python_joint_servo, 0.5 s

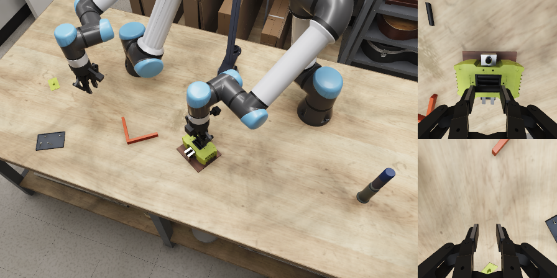R joints -44 -29 144 114 89 55, 335 -494 130, 1 1 -100, 99 -16 1, 30. L joints 34 12 112 124 87 4, 408 15 117, -2 -4 -100, 49 87 -4, 42. Camera 1011 281 1221, -47 -18 -86, -34 94 -1
right.servo_j([-0.765, -0.508, 2.511, 1.998, 1.557, 0.961])
right.gripper.move(0.030)
left.servo_j([0.587, 0.216, 1.952, 2.165, 1.527, 0.076])
left.gripper.move(0.042)

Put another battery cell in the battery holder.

right.servo_j([-1.076, -0.305, 2.463, 2.162, 1.572, 0.935])
left.servo_j([0.585, 0.241, 1.971, 2.212, 1.520, 0.069])
left.gripper.move(0.036)
